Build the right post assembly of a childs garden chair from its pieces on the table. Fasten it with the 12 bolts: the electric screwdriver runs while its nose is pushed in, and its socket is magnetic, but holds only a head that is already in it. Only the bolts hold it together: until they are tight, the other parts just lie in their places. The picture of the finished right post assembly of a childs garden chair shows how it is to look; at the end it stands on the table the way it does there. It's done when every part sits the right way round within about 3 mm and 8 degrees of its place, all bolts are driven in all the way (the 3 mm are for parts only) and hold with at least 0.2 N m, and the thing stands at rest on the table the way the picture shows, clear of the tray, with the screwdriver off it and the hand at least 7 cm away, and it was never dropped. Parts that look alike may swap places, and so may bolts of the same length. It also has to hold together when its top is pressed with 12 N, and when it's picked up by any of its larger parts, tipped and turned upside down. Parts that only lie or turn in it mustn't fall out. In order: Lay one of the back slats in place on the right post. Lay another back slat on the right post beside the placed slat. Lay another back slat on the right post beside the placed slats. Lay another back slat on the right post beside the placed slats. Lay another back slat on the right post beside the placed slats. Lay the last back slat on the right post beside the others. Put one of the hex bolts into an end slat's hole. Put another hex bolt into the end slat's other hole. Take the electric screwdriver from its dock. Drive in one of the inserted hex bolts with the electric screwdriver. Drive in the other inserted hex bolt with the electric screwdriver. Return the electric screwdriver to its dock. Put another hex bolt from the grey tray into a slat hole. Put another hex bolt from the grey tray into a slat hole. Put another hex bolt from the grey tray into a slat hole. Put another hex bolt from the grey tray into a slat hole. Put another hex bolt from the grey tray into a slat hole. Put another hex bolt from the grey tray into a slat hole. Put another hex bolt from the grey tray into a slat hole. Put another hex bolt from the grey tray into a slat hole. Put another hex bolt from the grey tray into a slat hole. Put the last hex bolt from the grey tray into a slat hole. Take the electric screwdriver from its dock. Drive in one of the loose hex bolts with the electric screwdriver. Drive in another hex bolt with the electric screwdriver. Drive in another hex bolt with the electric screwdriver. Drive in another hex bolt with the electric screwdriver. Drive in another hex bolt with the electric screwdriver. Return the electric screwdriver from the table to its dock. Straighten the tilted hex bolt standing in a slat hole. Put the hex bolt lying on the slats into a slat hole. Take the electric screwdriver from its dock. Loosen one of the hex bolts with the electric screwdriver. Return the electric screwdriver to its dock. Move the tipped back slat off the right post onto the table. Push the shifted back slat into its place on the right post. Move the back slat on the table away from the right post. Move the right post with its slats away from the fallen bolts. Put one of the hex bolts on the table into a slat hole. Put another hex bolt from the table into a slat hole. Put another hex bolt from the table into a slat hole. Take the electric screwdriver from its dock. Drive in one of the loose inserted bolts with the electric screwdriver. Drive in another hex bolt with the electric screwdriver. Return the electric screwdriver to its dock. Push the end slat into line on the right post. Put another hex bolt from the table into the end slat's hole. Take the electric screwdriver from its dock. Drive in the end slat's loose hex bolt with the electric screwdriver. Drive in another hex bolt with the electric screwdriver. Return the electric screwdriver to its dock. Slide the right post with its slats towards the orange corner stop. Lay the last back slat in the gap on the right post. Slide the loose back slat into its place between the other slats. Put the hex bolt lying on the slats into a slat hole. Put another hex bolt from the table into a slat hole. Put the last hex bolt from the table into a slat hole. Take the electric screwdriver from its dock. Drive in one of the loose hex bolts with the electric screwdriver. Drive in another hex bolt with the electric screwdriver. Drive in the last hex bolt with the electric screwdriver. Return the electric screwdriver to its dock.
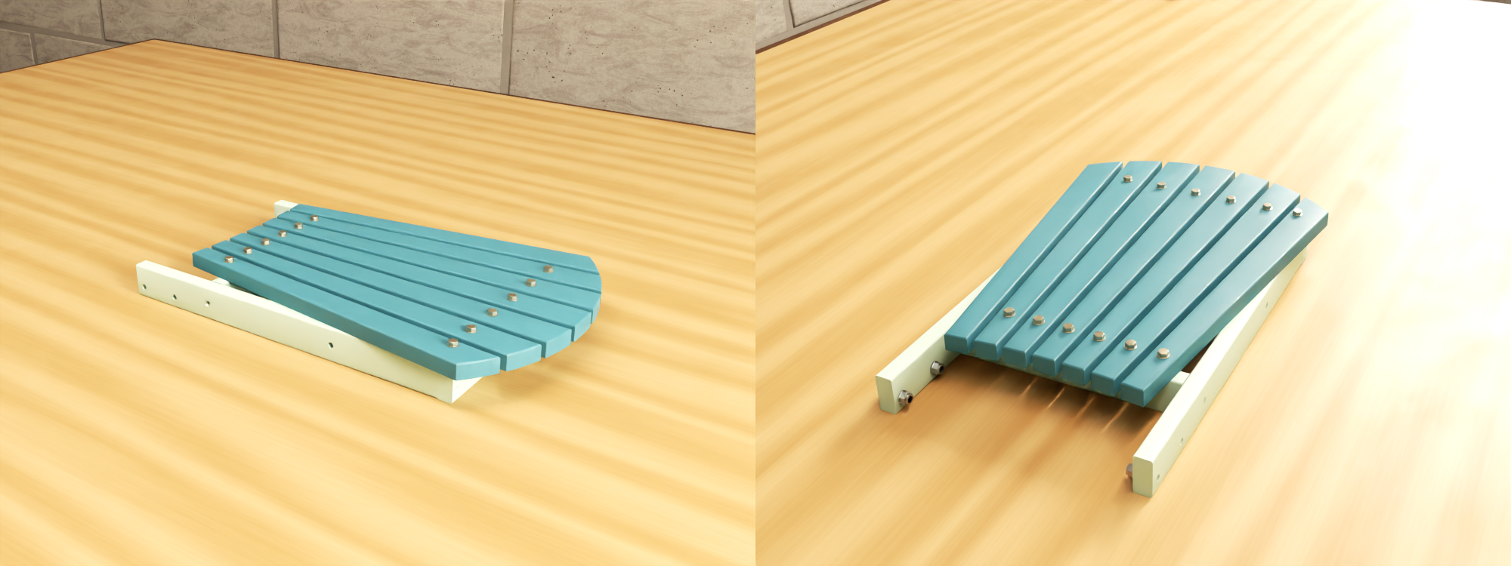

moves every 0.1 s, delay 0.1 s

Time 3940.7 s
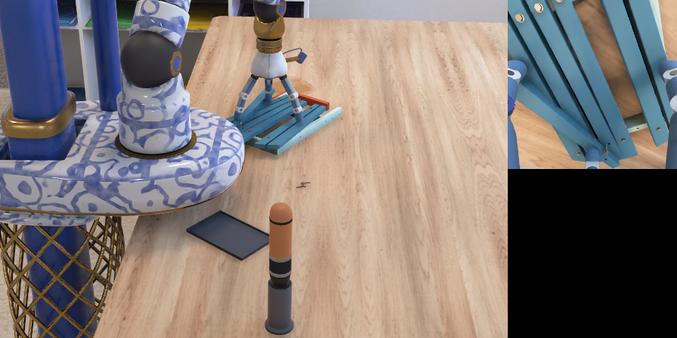C529 R509713709500600497498497400142t500418647i571541647m429541646e475587675

hold
hold
hold
hold
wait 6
Rm502497501
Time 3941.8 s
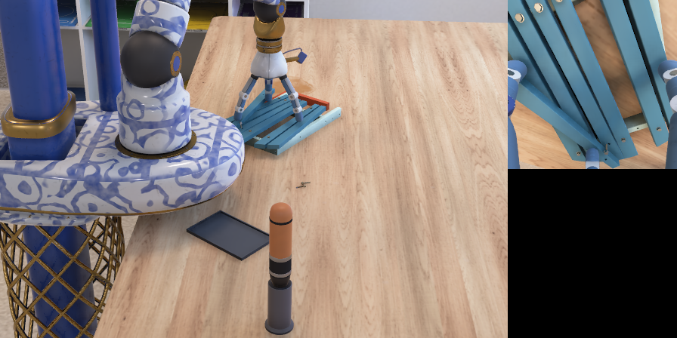C529 R509713709500600497498497400142t500418647i571541647m429541646e475587675

hold
hold
hold
hold
hold
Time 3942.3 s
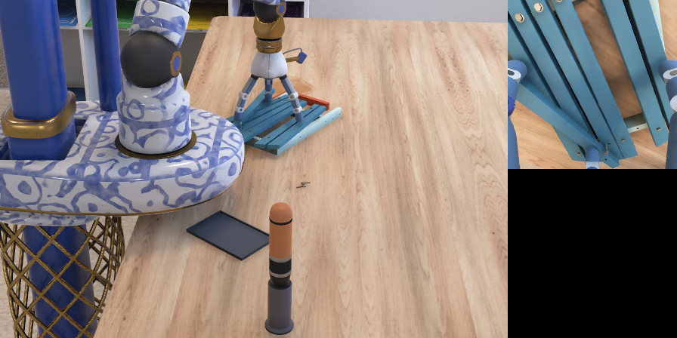C529 R509713709500600497499497400142t500418647i571541647m429541646e475587675

hold
Rm503498502
hold
hold
hold
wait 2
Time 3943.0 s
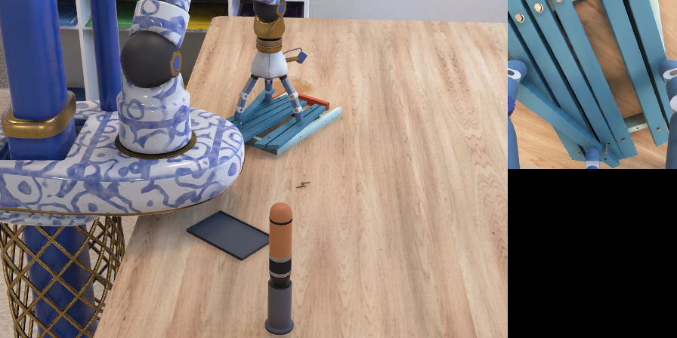C529 R509713709500600497499497400142t500418647i571541647m429541647e475587675

hold
hold
hold
hold
hold
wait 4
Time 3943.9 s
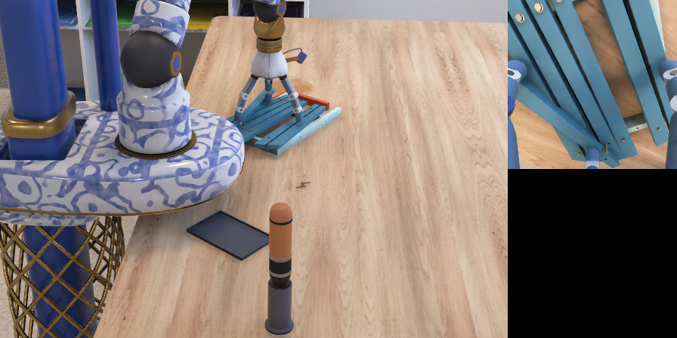C529 R509713709500600497498497400142t500418647i571541647m429541647e475587675

hold
hold
hold
Rm503498501
hold
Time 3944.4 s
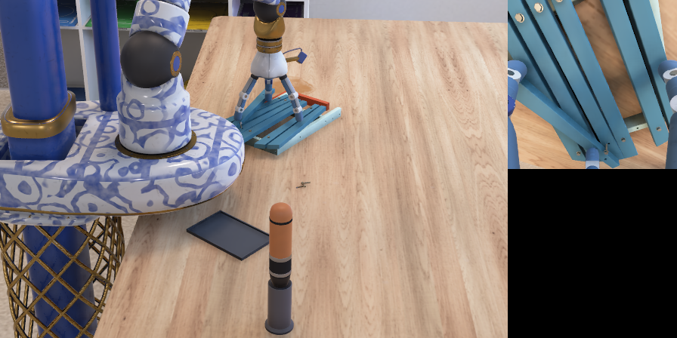C529 R509713709500600497498497400142t500418647i571541647m429541647e475587675

hold
Rm502498501
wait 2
R500501500500499498500
R500502500500499497500
hold
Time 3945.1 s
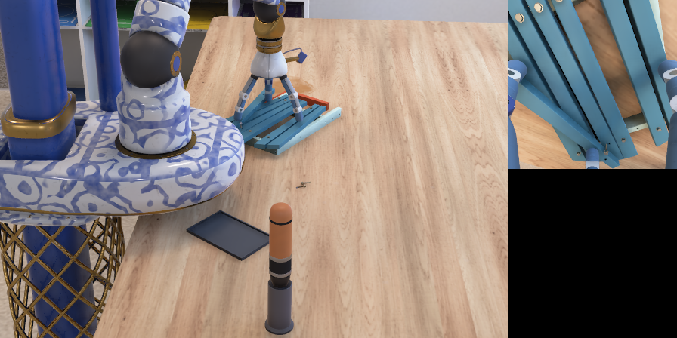C529 R509713709501600496499496400142t500418647i571541647m429541646e475587675

R500503501501499498500
R499503501501498498500
R498503502501497498500m504498502
R498503502501497498500
R498503502501497498500m504497502
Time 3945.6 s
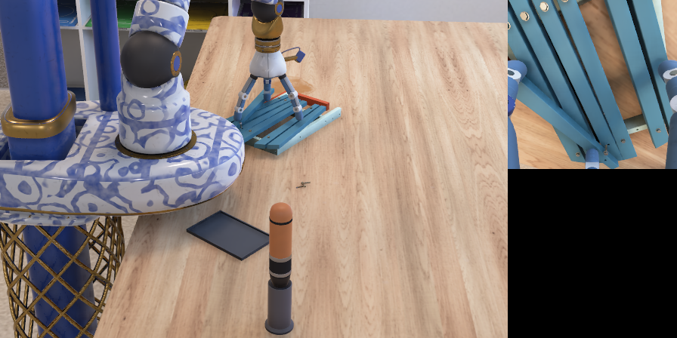C529 R508713710501600496502496400142t500418647i571541647m428542646e474587675

R498503502501497498500
R498503502501497498500
R498503502501497498500
R498503502501497498500
R498503502501497498500
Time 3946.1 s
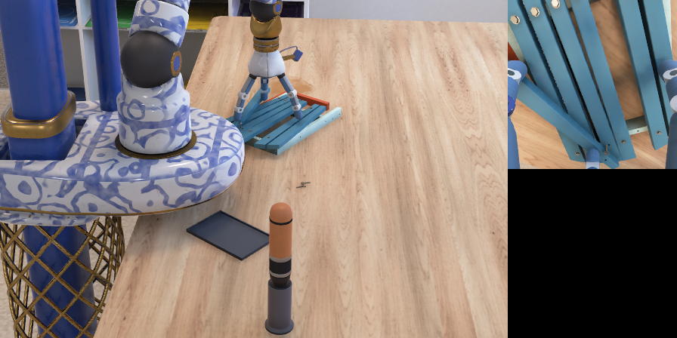C529 R508713711501600496507496400142t500418647i571541647m429542646e474587675

R499503501501497498500m504496503
hold
hold
Rm505496502
Rt500500499
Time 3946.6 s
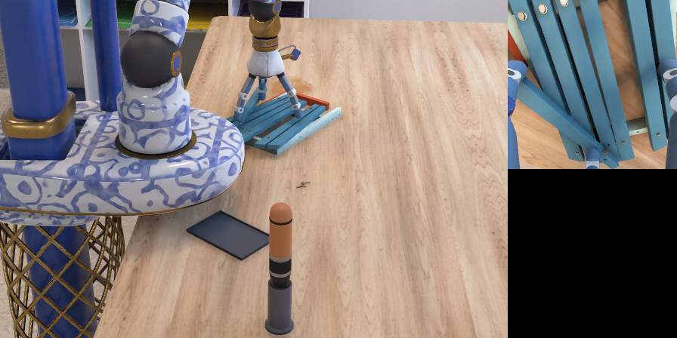C529 R507713711501600496510496401142t500418647i571541647m429541647e474587675

hold
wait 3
Rt500500501
Rm505495503
hold
hold
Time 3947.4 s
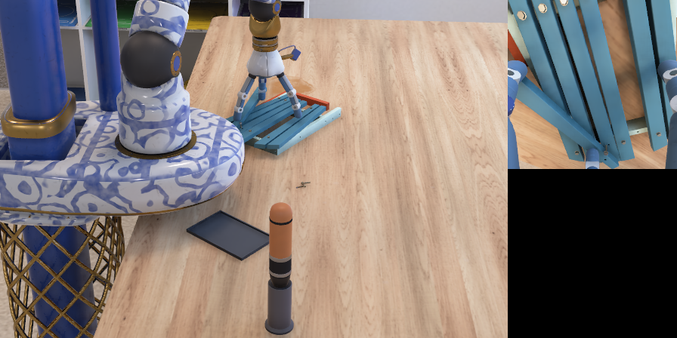C529 R507713711501600496511496401142t500418647i571541647m428541646e474587675

hold
Rm506495502
hold
hold
hold
hold
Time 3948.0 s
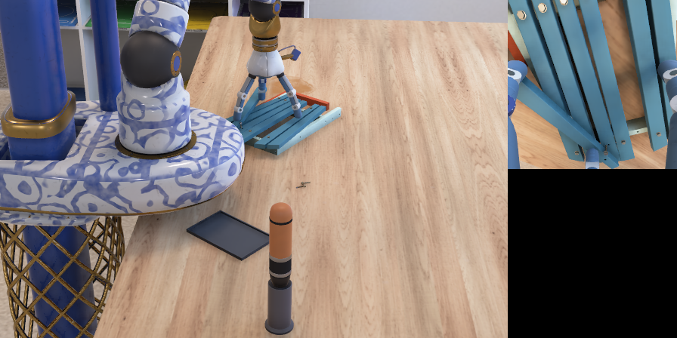C529 R507713711501600496511496401142t500418647i571541647m429541646e474587675

hold
Rt500500499
Rm506495503
hold
hold
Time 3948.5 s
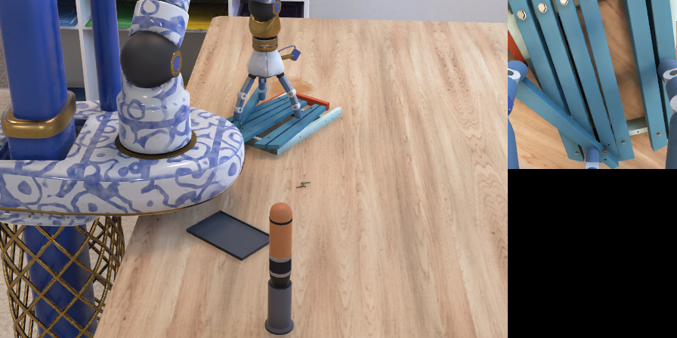C529 R507713711501600496511496401142t500418646i571541647m429541646e474587675

hold
Rm506495504
Rt500499501
Rm507495504
hold
Rm507495503
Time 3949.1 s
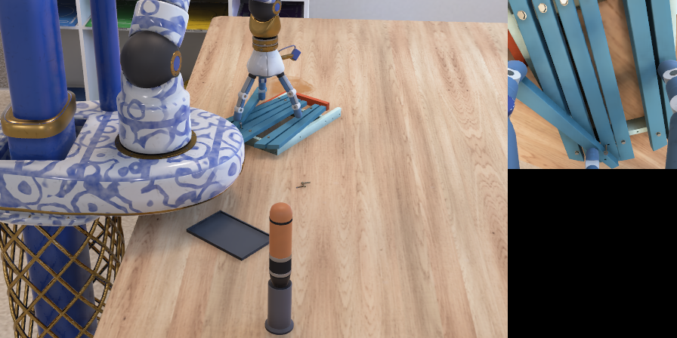C529 R507713711501600496511496401142t500418647i571541647m429541647e474587675

hold
hold
Rt500500499m507495502
hold
hold
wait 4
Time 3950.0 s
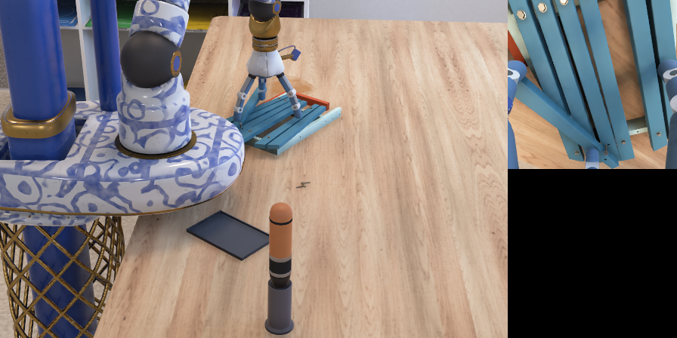C529 R507713711501600496510496401142t500418646i571541647m429541646e474587675

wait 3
Rm507495504
hold
Rt500501501
hold
R500503500
hold
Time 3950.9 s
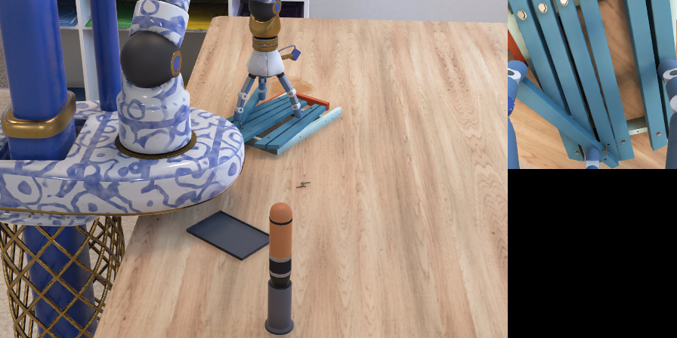C529 R507713711501600496511496401142t500419647i571541647m429541647e474587675

Rm507495503
Rt500499500
hold
hold
Rt500499499
Rm506495502
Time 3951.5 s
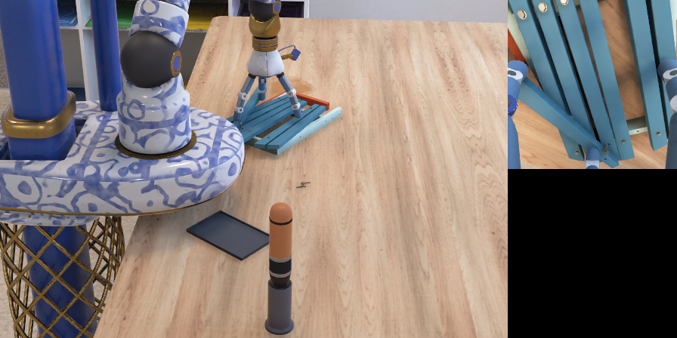C529 R507713711501600496510496401142t500418647i571541647m429541647e474587675

hold
hold
hold
hold
hold
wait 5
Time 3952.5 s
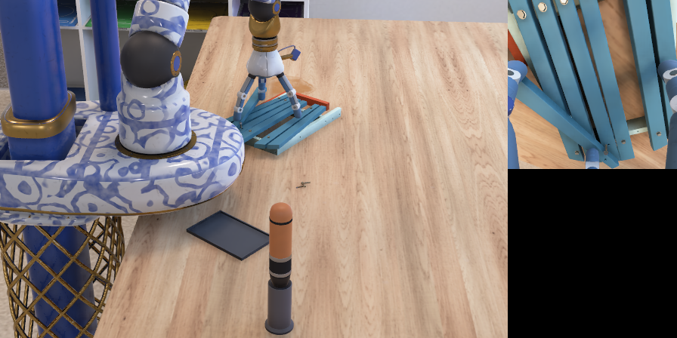C529 R507713711501600496511496401142t500418647i571541647m429541646e474587675

hold
hold
Rm506496503
hold
hold
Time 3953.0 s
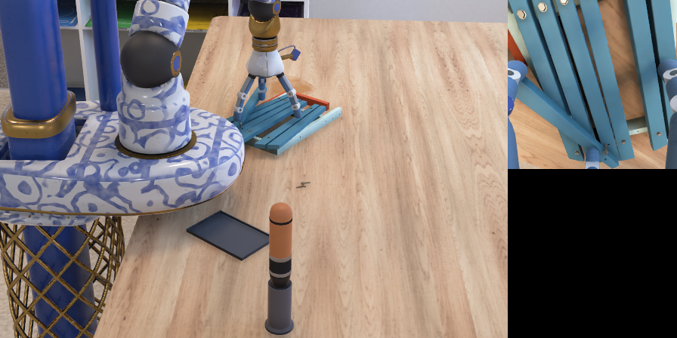C529 R507713711501600496511496401142t500418647i571541647m429541646e474587675

hold
hold
hold
hold
hold
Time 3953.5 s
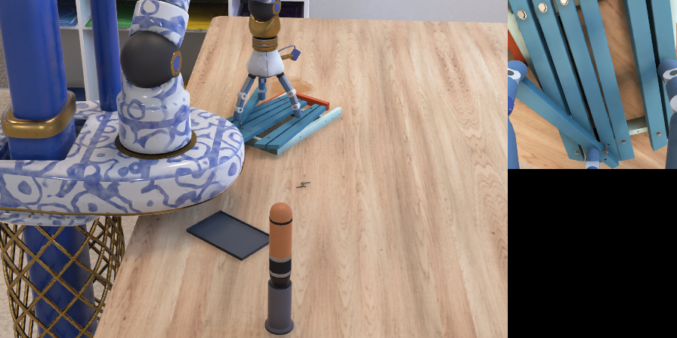C529 R507713711501600496511496401142t500418647i571541647m429541646e474587675

Rm507495504
hold
hold
Rm506495503
hold
Rm506495502
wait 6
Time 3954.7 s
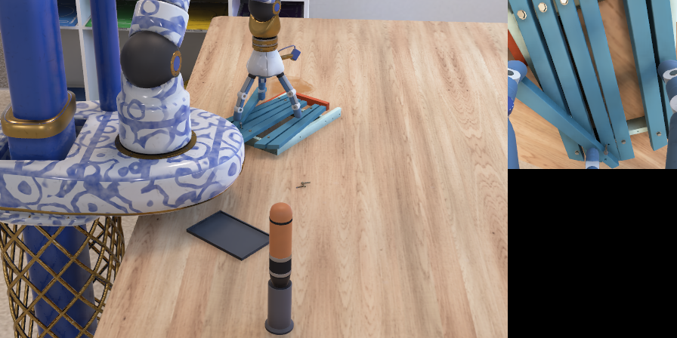C529 R507713711501600496511496401142t500418646i571541647m429541647e474587675

hold
hold
hold
hold
hold
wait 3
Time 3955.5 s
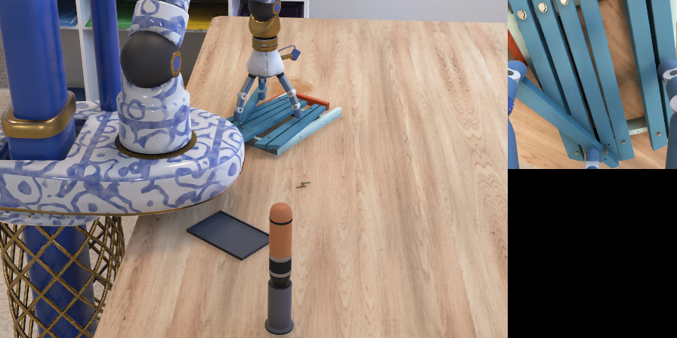C529 R507713711501600496511496401142t500418646i571541647m429541647e474587675

hold
hold
hold
hold
hold
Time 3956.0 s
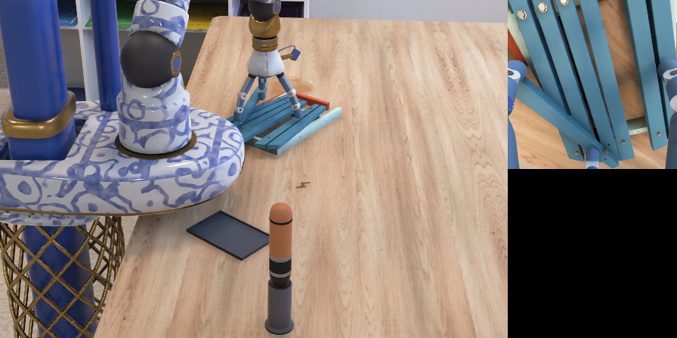C529 R507713711501600496511496401142t500418646i571541647m429541647e474587675

hold
Rt500501500
Rm506496503
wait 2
Rt500500501
Rt500501501
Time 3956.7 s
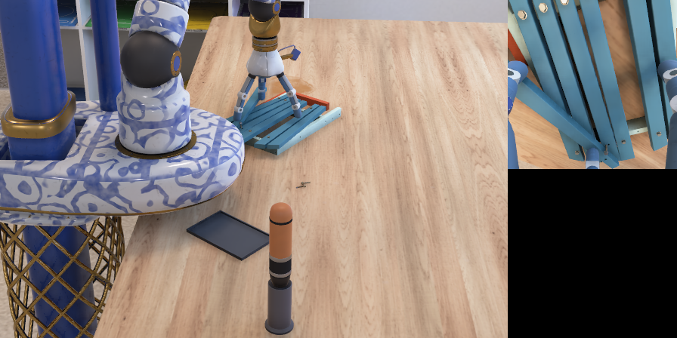C529 R507713711501600496511496401142t500419647i571541647m429541647e474587675

hold
Rm506495502
hold
Rt500499499
hold
Rt500498499
Rm506495503
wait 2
Rt500499500
hold
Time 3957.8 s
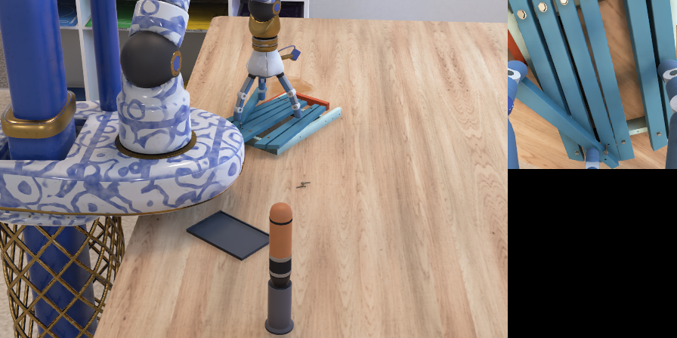C529 R507713711501600496511496401142t500418646i571541647m429541646e474587675

Rt500499500
hold
Rm506495504
hold
hold
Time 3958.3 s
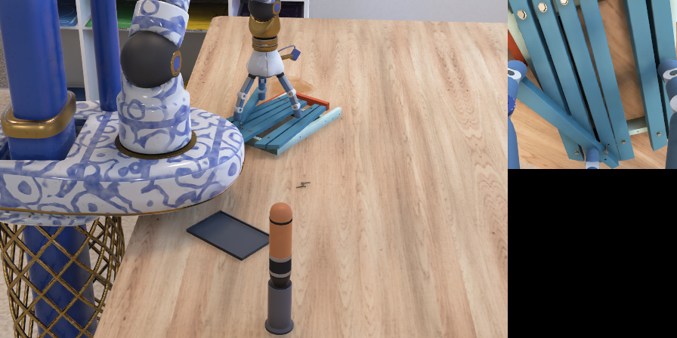C529 R507713711501600496511496401142t500418647i571541647m429541646e474587675

hold
hold
hold
Rm506496502
hold
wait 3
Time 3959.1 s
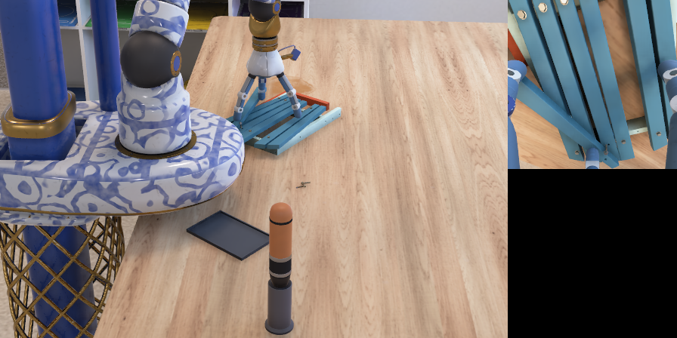C529 R507713711501600496511496401142t500418647i571541647m429541647e474587675

Rt500500499
hold
hold
hold
hold
Rt500500501
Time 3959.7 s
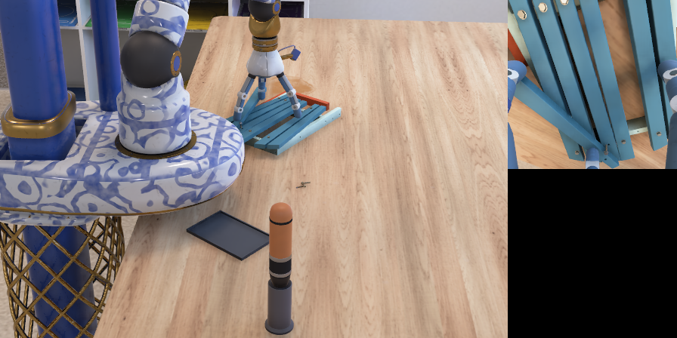C529 R507713711501600496511496401142t500418646i571541647m429541647e474587675

hold
hold
Rm506495502
hold
Rt500501500
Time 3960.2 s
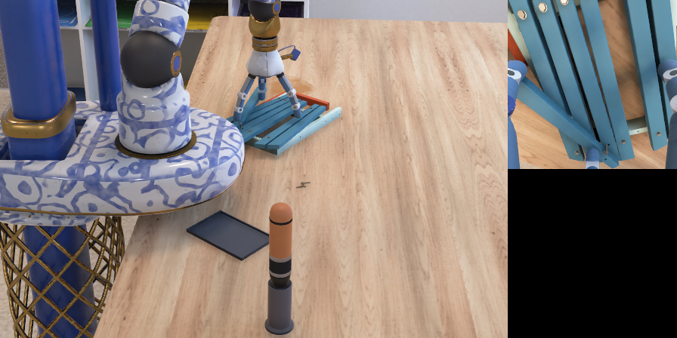C529 R507713711501600496511496401142t500418647i571541647m429541646e474587675

hold
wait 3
Rt500499500m506495503
hold
hold
hold
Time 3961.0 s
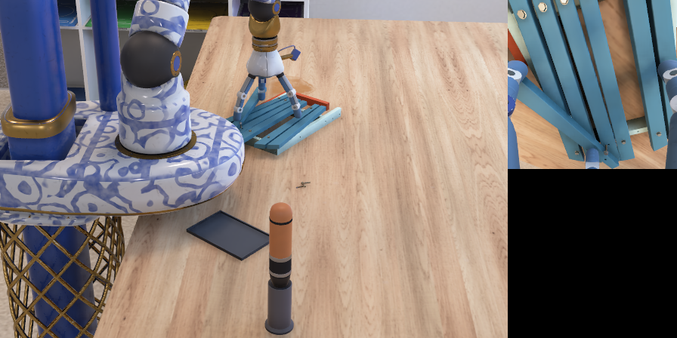C529 R507713711501600496511496401142t500418647i571541647m429541646e474587675

Rm506495504
Rt500499499
hold
hold
hold
hold
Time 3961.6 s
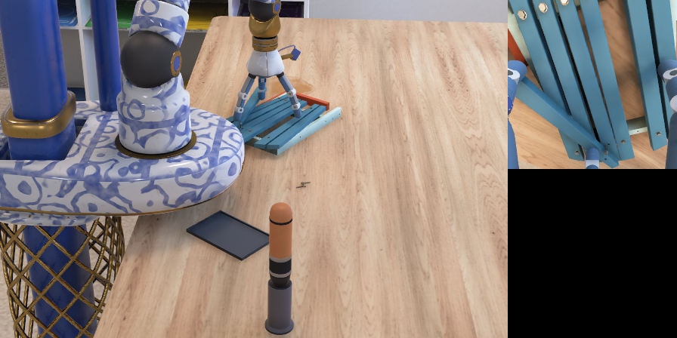C529 R507713711501600496511496401142t500418646i571541647m429541647e474587675

Rm506496502
hold
hold
hold
hold
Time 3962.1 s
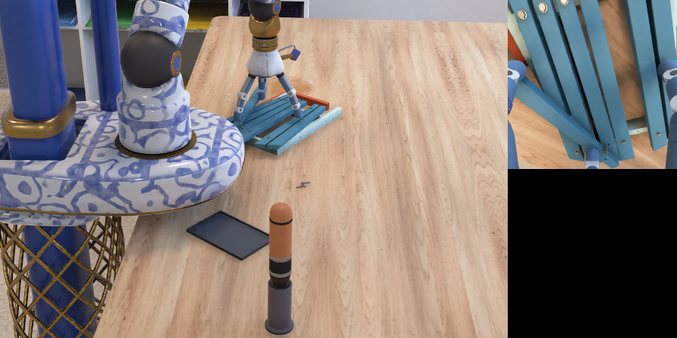C529 R507713711501600496511496401142t500418646i571541647m429541647e474587675

Rt500500501
hold
hold
R500503501501499498500t500501500
R499503502501498498500
hold
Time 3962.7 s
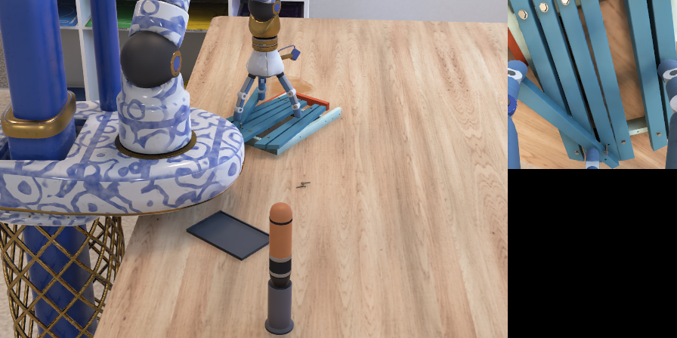C529 R507713712501600496512496401142t500418647i571541647m429541646e474587676

R499503501501498498500
R499503501
R499503501501498498500m506495503
R499503501502498498500
R499503501t500499500
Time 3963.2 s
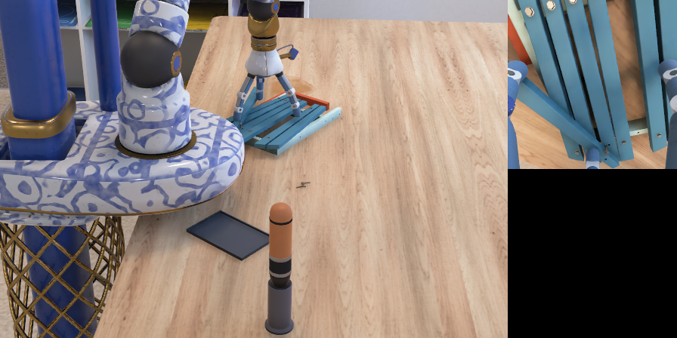C529 R506713712502600496515496401142t500419647i571541647m429541647e474587676

R499503501501499498500t500499499
hold
hold
Rt500498499m505494502
hold
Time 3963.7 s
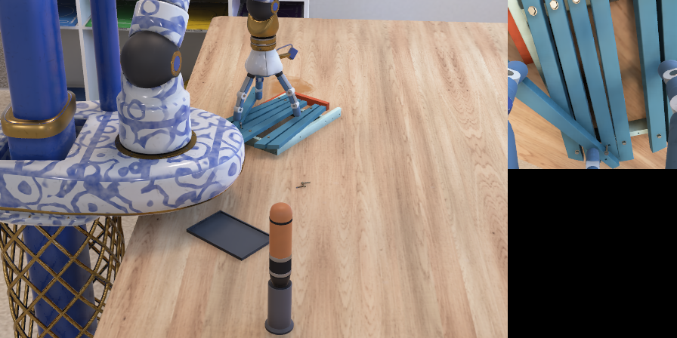C529 R506713712502600496515496401142t500419646i571541647m429541647e474587676

hold
hold
hold
Rt500499500m505494503
hold
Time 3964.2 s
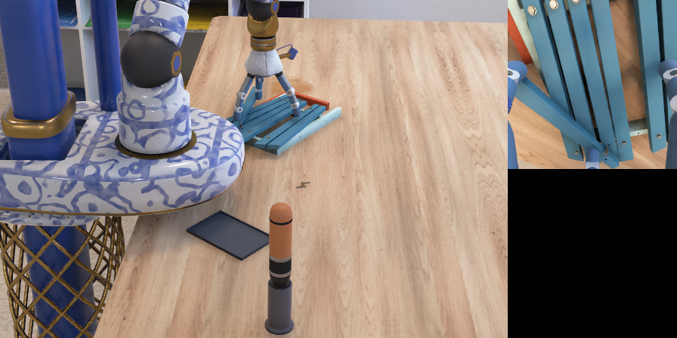C529 R506713712502600496516496401142t500418646i571541647m429541646e474587676

hold
Rt500500501
hold
hold
hold
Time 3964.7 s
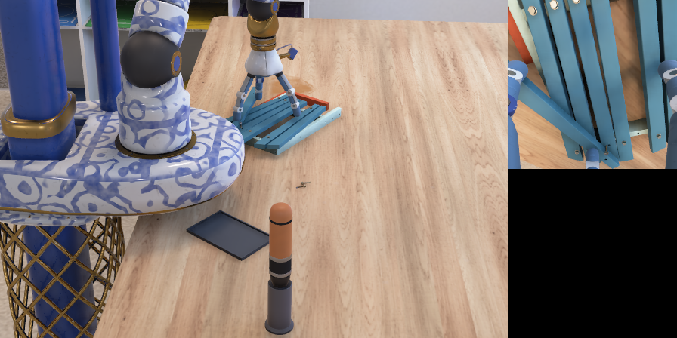C529 R506713712502600496516496401142t500419647i571541647m429541646e474587676

Rm506494504
Rt500500499
Rt500499499
hold
hold
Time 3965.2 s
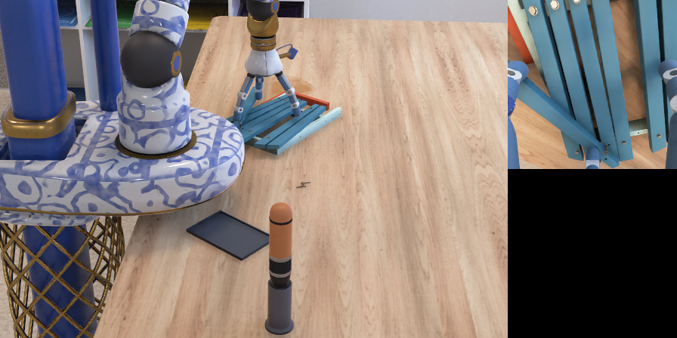C529 R506713712502600496516496401142t500419647i571541647m429541647e474587676

Rt500498499m505494502
hold
hold
hold
Rt500498499
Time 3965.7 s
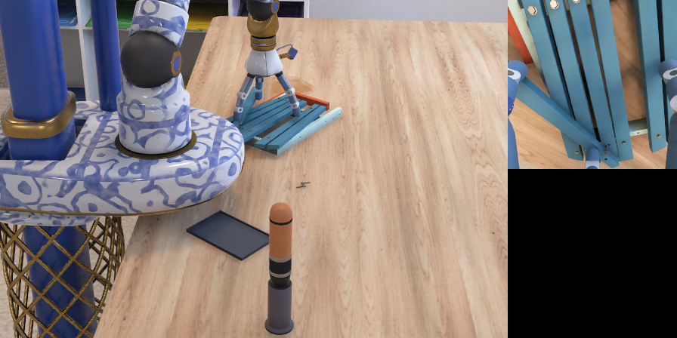C529 R506713712502600496516496401142t500418647i571541647m429541647e474587676

hold
hold
Rt500499500
hold
hold
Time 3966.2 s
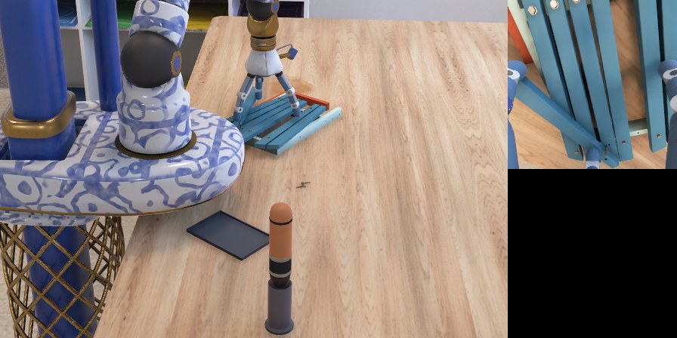C529 R506713712502600496516496401142t500418646i571541647m429541647e474587676

Rt500500501
Rt500501500
Rt500500499
Rt500500499
hold
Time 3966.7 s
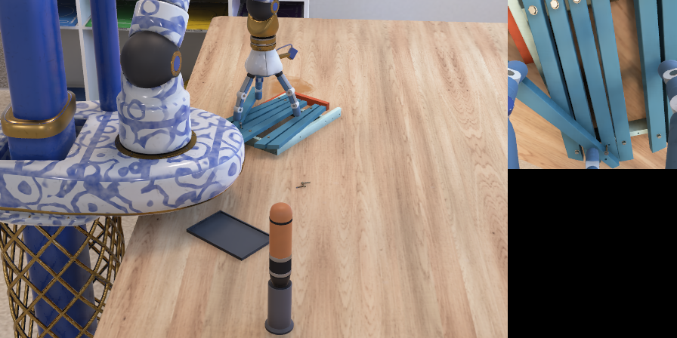C529 R506713712502600496516496401142t500418646i571541647m429541647e474587676

Rt500499500
hold
Rt500500501
hold
Rt500501500m505494502
